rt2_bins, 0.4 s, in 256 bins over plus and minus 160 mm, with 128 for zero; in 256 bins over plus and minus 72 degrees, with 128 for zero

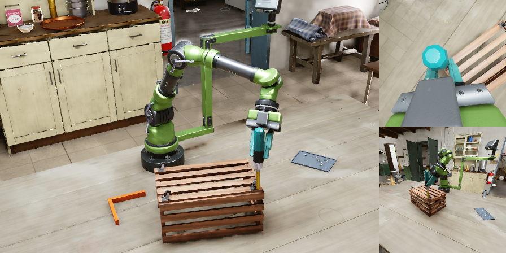R 512 111 271, 42 -43 -80, -71 -71 0, 29. Camera 1514 -548 981, -81 36 -46, 42 90 -4

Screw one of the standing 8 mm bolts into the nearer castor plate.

0 128 128 127 128 128 128 254
